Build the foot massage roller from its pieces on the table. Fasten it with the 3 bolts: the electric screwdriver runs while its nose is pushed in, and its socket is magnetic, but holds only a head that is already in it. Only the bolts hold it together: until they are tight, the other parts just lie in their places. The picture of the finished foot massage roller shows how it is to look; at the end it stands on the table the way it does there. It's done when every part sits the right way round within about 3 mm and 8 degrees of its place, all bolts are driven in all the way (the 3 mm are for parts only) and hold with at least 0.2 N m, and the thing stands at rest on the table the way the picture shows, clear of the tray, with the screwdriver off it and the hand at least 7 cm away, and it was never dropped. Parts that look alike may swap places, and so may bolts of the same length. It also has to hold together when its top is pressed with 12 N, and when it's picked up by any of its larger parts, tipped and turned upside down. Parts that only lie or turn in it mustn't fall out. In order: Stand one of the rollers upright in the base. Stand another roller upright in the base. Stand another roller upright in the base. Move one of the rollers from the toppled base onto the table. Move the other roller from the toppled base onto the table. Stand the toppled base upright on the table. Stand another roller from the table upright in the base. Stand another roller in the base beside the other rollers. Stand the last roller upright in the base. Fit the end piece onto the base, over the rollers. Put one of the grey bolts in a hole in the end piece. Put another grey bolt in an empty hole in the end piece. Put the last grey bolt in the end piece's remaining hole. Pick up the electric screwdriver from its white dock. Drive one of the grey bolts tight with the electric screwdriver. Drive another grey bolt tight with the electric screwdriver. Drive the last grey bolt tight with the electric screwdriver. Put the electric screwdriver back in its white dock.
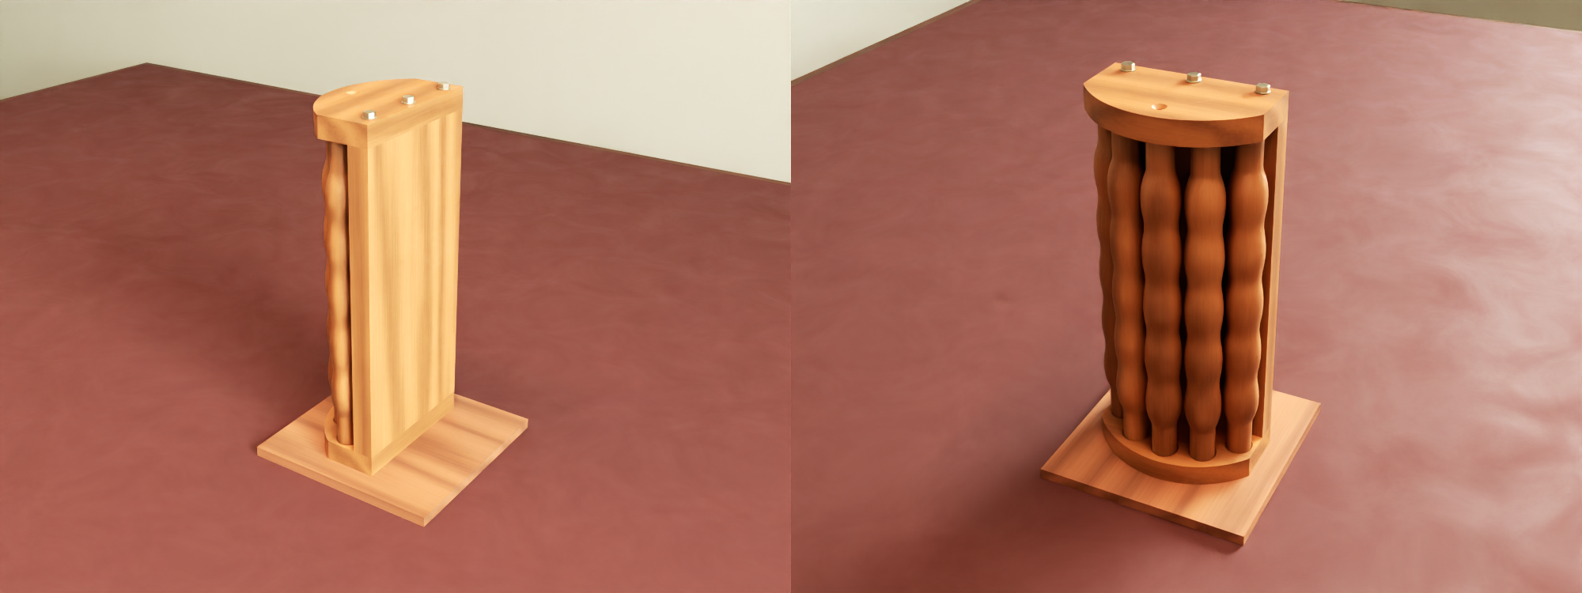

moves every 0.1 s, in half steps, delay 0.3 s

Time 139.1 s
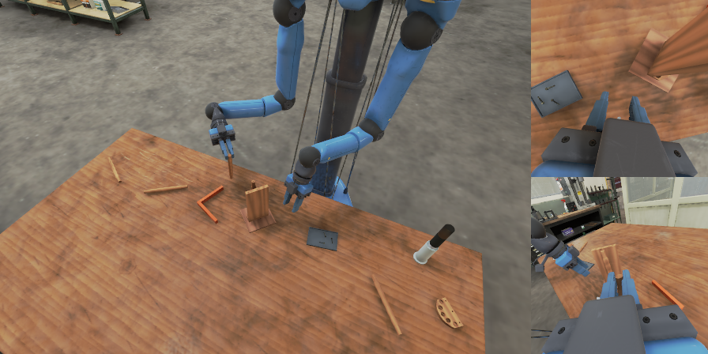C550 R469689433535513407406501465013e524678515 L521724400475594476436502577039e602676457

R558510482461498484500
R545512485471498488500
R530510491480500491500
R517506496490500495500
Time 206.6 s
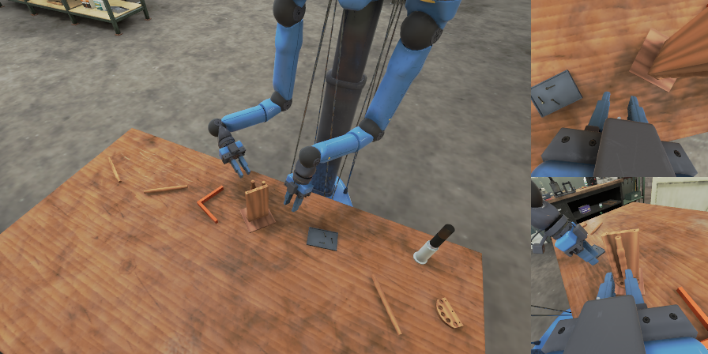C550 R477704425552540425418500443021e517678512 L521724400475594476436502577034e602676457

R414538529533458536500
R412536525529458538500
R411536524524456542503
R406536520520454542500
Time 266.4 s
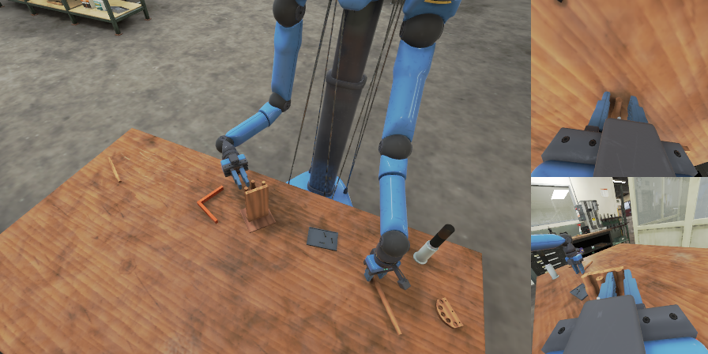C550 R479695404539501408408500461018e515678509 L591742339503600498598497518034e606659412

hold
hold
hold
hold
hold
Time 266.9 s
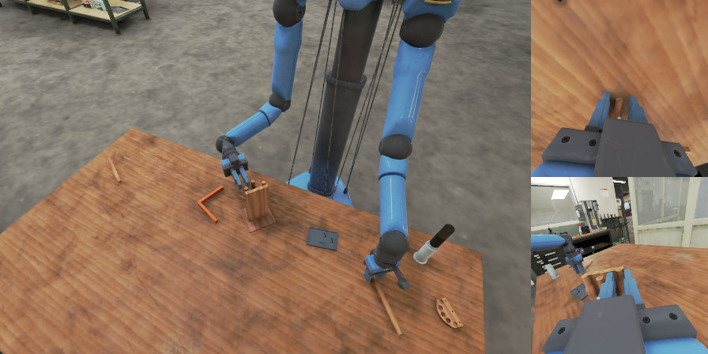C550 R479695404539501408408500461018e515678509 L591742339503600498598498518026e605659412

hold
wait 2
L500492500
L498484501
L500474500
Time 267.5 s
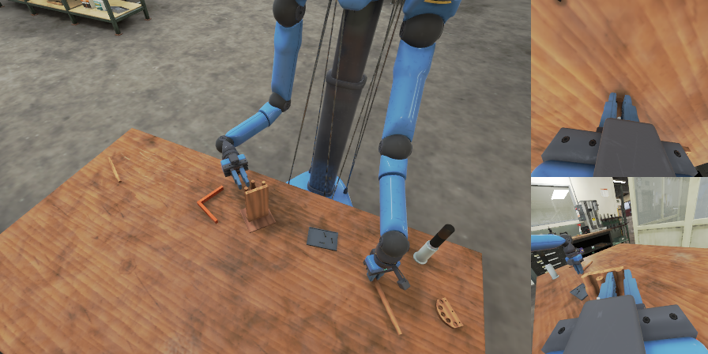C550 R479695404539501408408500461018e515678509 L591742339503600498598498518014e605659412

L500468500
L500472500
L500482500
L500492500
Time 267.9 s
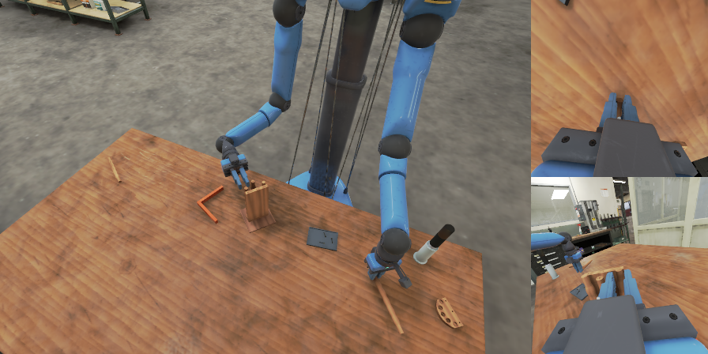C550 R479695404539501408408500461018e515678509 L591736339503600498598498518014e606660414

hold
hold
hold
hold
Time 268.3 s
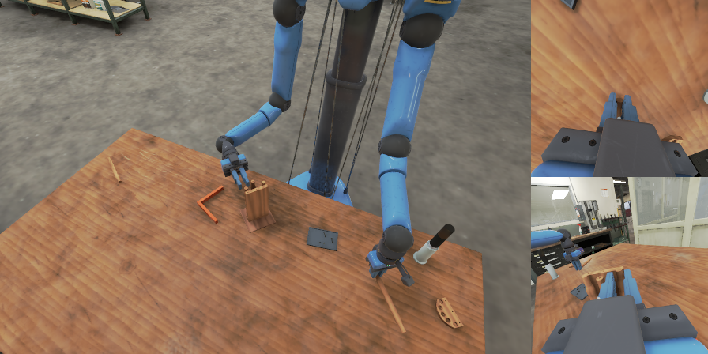C550 R479695404539501408408500461018e515678509 L591734339503600498598497518014e606660414

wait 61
R501498497 L498498501500498500500
R502494492504498502500 L497494502500494500500
R504492483513496506503 L494490506502486499500
R508488471521494510500 L490484511503478501500
R510484456527490513505 L487478517506468501500
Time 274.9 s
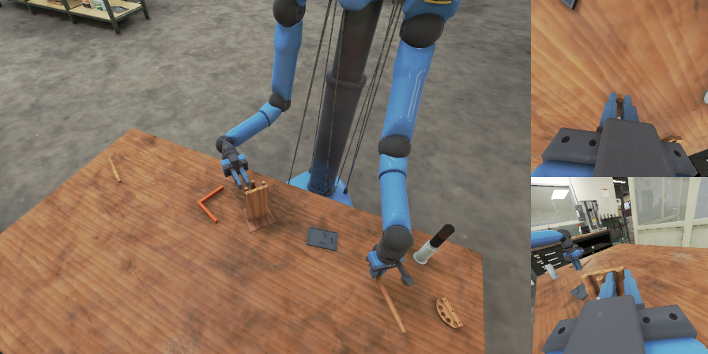C550 R479695404539501408408500461018e515678509 L591734339503600498598497519014e606660414

R515482441538484519500 L485470524508458505500
R516484428544482524503 L482464528509450506500
R515488419549482528500 L481462533512444507500
R516498414551480532503 L480460536513442509500
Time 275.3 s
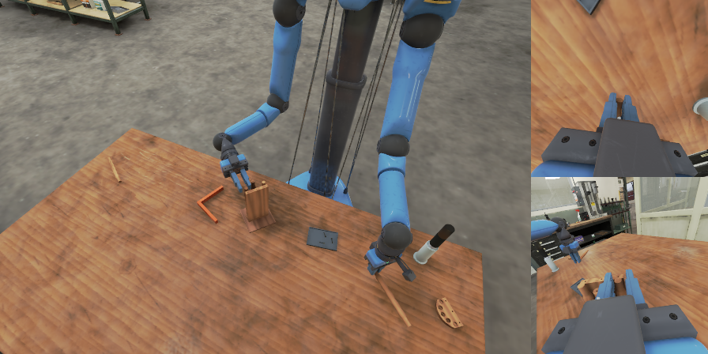C550 R481692395545521413411500454023e509676502 L588730342502600501592498540014e606662417

R519508414550480534500 L480460536513440513500
R522516419546482535500 L482460535512440516500
R522520427541484535500 L483460537511442517500
R521522439535484532504 L481460538509442518500
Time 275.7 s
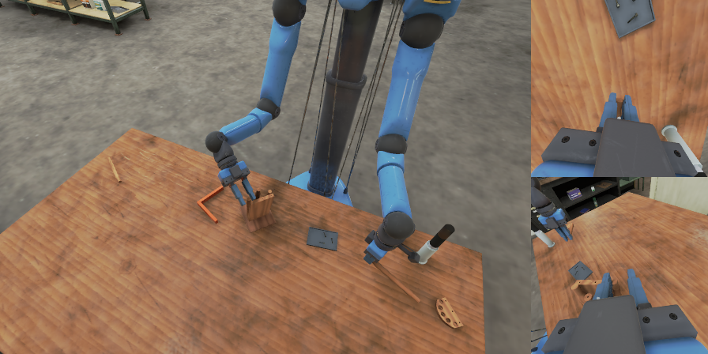C550 R484690380548555432418501443029e501671484 L584722348494600506571500571014e606665420

R516518454528486525500 L481460538507440519500
R511514469520490520500 L484458534504440521500
R507508481511492514500 L485458533502442522500
R505504492505496508500 L487458535501444523500
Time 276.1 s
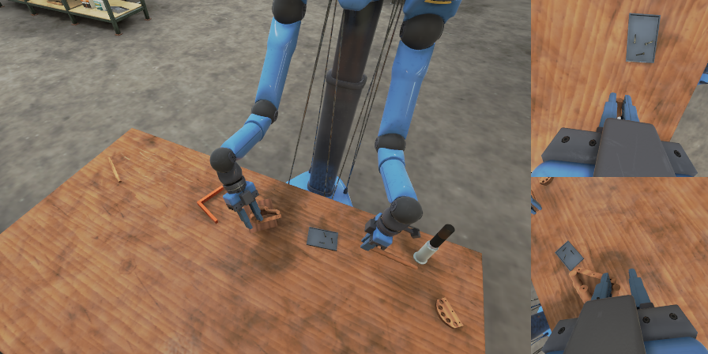C550 R490696362536586463428501431033e498652455 L579712357475597505526502597014e610670431

R502500499 L487458535496444524500
R500498500500500500500 L487456535492442524500
L487456535490442525500
L488456536487444525500
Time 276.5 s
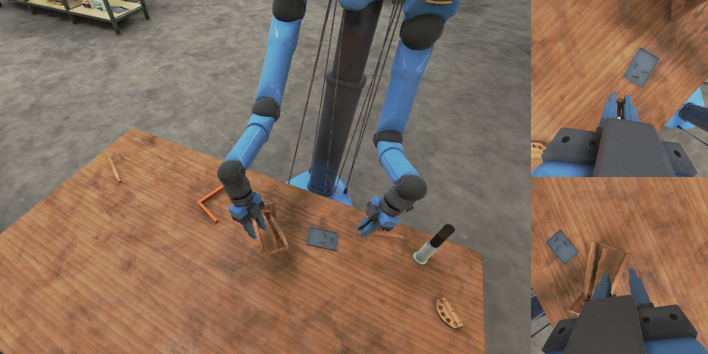C550 R491698358530591472431501428033e500648450 L576703364459591490481503598014e614675446

L490454537485446524500
L492450536480446525500
L494448535475448523500
L496444535470450524500
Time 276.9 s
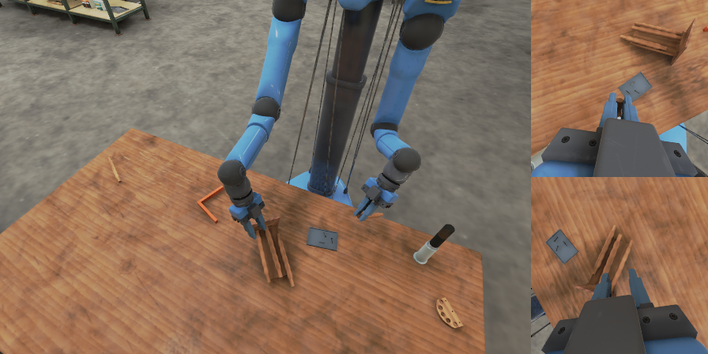C550 R491697358530591472431501428033e500647449 L574694370453581465445504583014e616678462

L503438538465454523500
L508436538461460520500
L510438534460470519500
L512440530459480517500
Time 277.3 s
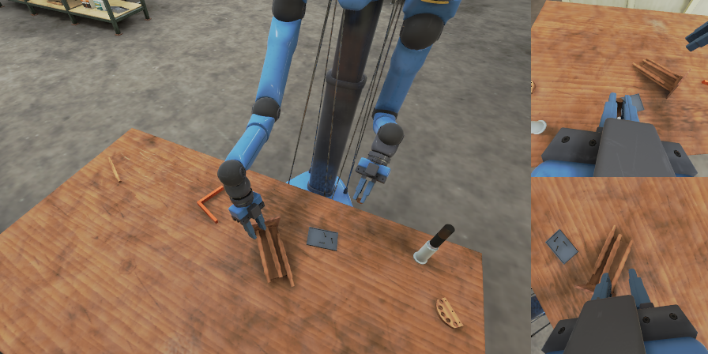C550 R491697358530591472431501428033e499647449 L573679380460559430414503551014e629674489

L514442529456490516500
L516444528455496515500
L517450527456502514500
L515458524461508513500
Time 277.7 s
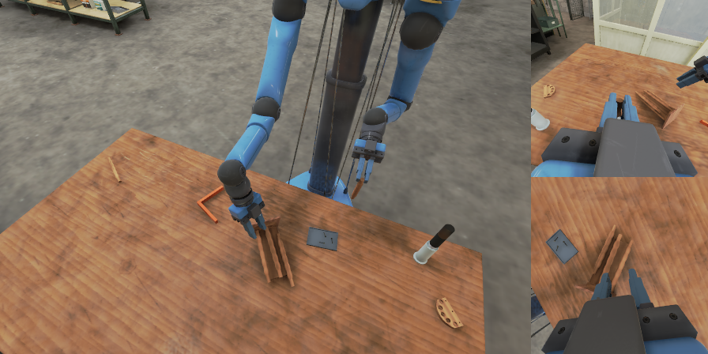C550 R491697358530591472431501428033e500647449 L575664388469528409406503533014e647667498

L512472516470508509500
L506486510482506505500
L503494505489506502500
hold
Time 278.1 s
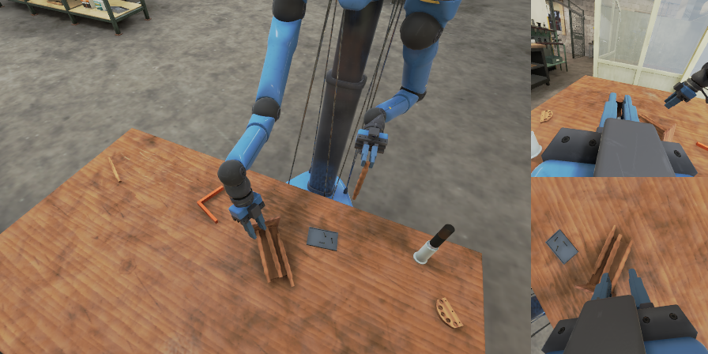C550 R491697358530591472431501428033e500647449 L577655394464500407407503536014e654662503

L501500502498502501500
L501500502
hold
hold
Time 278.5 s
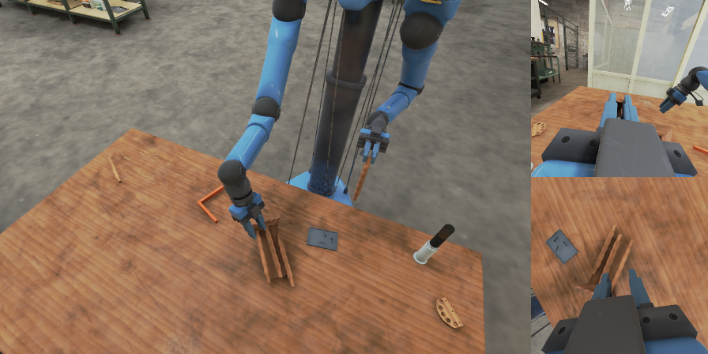C550 R491697358530591472431501428033e500647450 L578653396460491409408504540014e653660508

hold
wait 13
B500497500
B500491500
B500483500
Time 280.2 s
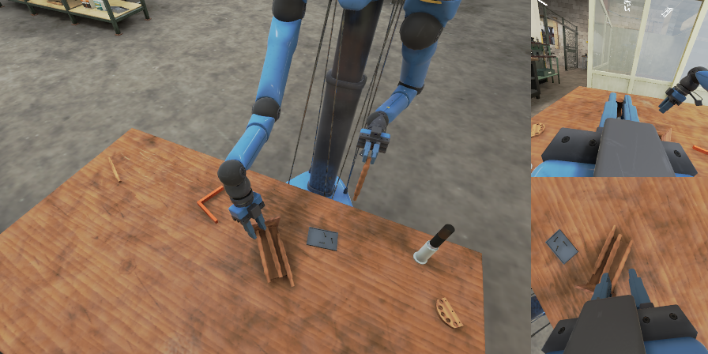C550 R491697358530591472431501428033e500647449 L578653396460491409409504540014e653659509

B500474500
B500466500
B500459500
B500454499
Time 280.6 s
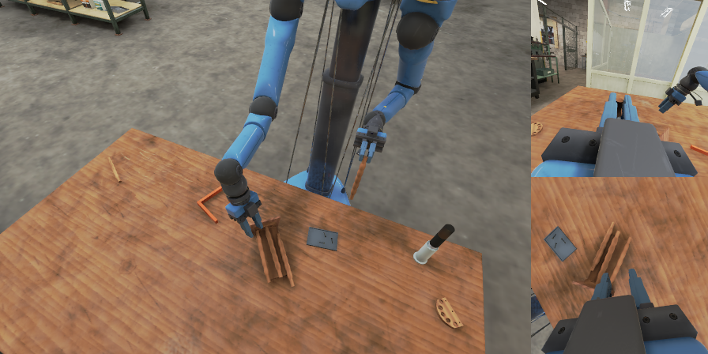C550 R487697360530591472431501428033e496647451 L574654398459491409409504540014e650659510

B500449499
B500445500
B500442500
B500440500
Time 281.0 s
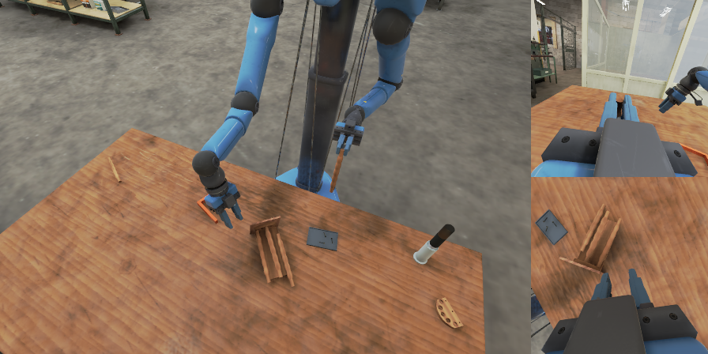C550 R469697369530591472431501428033e480647459 L556653407459491409409504540014e634659518

B500440500
B500442500
B500444500
B500448500
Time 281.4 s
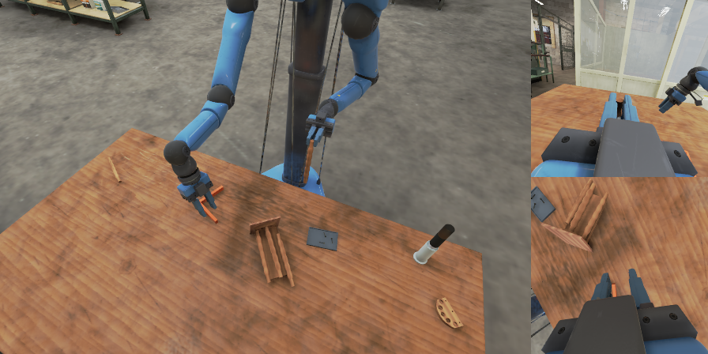C550 R446697380530591472431501428033e457647470 L533653418459491409409504540014e611659529

B500453500
B500459500
B500465500
L503500498 B500473500
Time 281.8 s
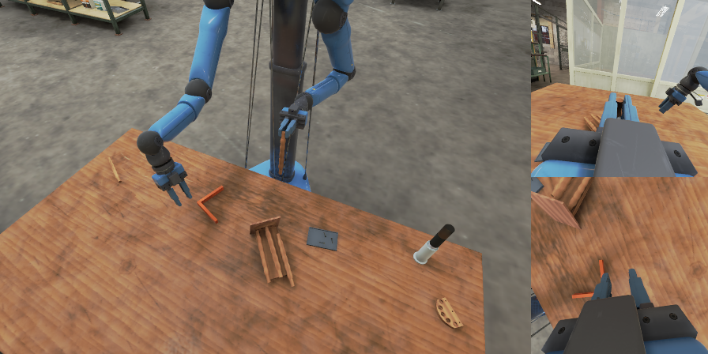C550 R424697391530591472431501428033e435647481 L511653429459491409409504540014e589660540

B500481500
B500490500
hold
hold
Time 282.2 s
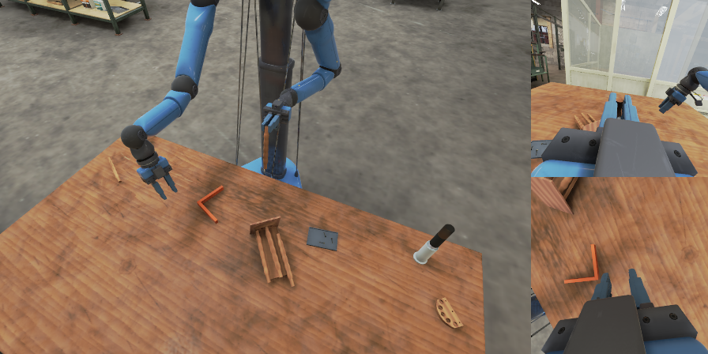C550 R410697398530591472431501428033e419647489 L497653436459490409409504540014e573660548

hold
hold
hold
hold
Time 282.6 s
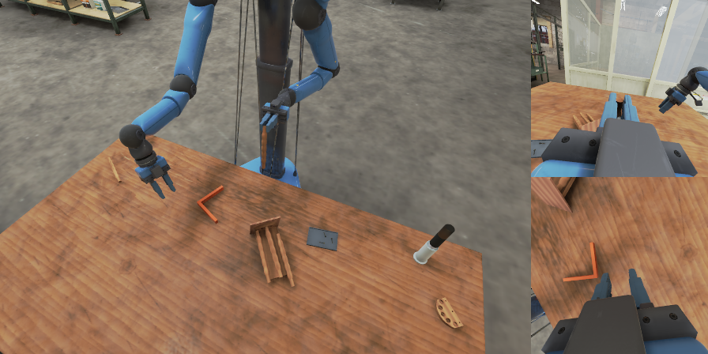C550 R411697398530591472431501428033e419647489 L497653436459491409409504540014e572660548

hold
hold
hold
hold
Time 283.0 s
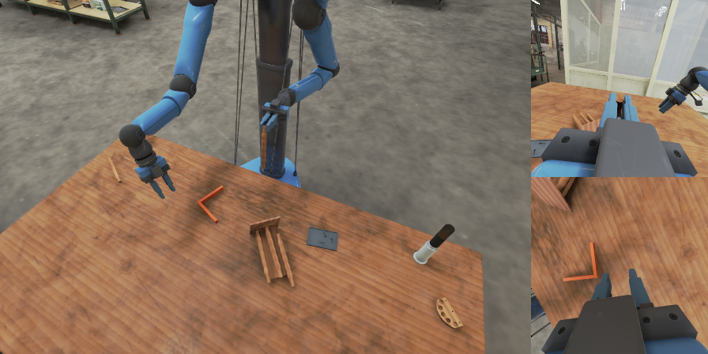C550 R410697398530591472431501428033e419647489 L497653436459491409409504540014e572660548

hold
hold
hold
hold
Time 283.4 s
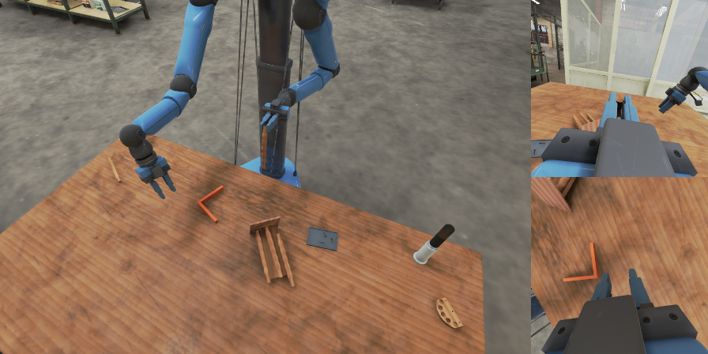C550 R410697398530591472431501428033e419647489 L497653436459491409409504540014e572660548

hold
hold
hold
hold
hold
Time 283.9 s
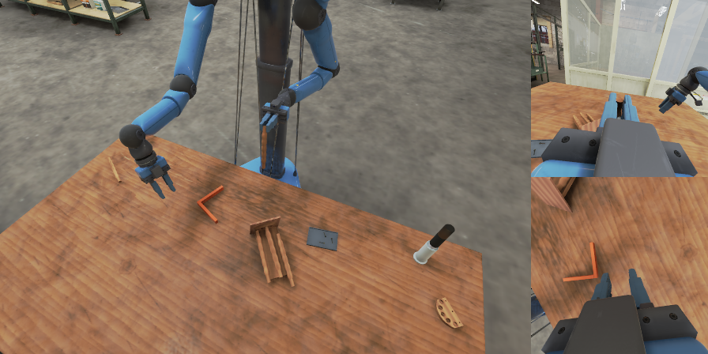C550 R410697398530591472431501428033e419647489 L497653436459491409409504540014e572660548

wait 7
R500502500 L500502500
R500514500e500516500 L500514500e500516500
R500532500e500534500 L500532500e500534500
R500546500e500548500 L500544500e500548500
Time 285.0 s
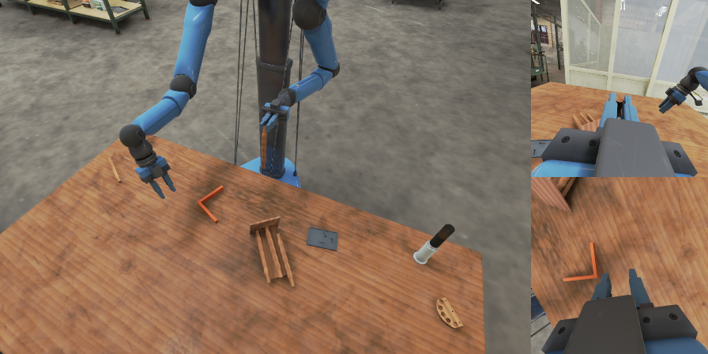C550 R410697398530591472431501428033e419647489 L497653436459491409409504540014e572660548

R500550500e500554500 L500550500e500552500
R500552500e500558500 L500554500e500556500
R500548500e499556498 L501550502e500556500
R500538500e499548498 L501538502e501550502
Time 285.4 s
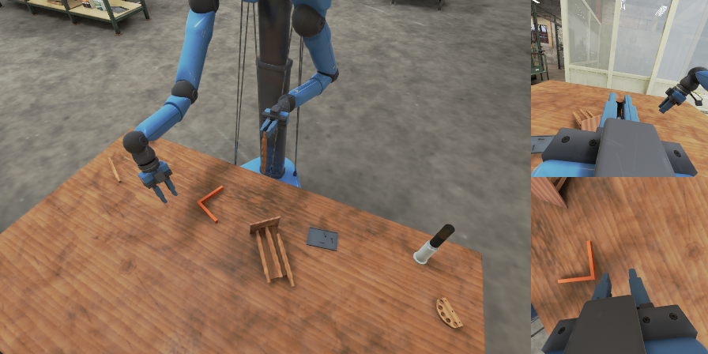C550 R410706398530591472431501428033e419653489 L497661436459491409409504540014e572666548

R500522500e499534498 L501522502e501536502
hold
hold
hold
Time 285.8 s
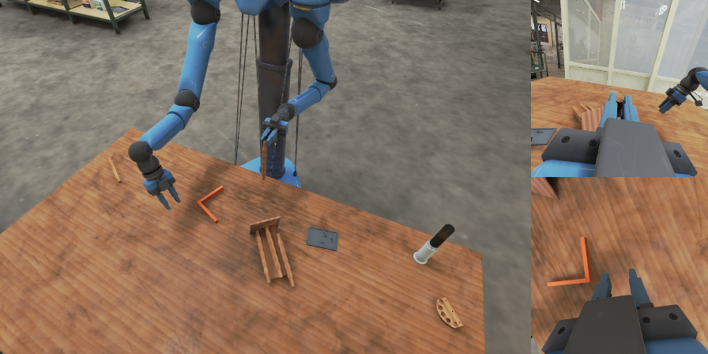C550 R410716398530591472431501428033e419666490 L497672436459491409409504540014e572678548

L500502500
hold
hold
hold
